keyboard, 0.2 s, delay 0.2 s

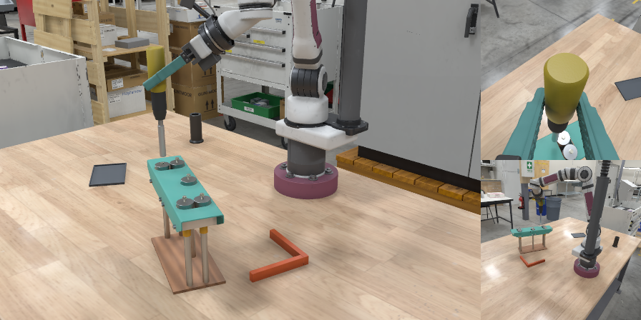R -171 236 1032, -81 57 16, 18 -1 98, 35. Camera 600, -1 36 93, 100 2 0

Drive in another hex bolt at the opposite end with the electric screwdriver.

> d12 f1 s37 j1 x10
